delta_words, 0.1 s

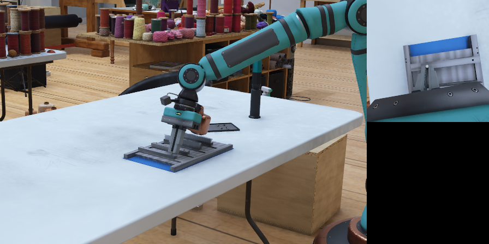R -15 533 1739, -22 92 -31, -84 -1 54, 6. Base. Camera 572, 1 25 97, 100 -2 0

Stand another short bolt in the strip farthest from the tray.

R down 1 close 5 B500500500
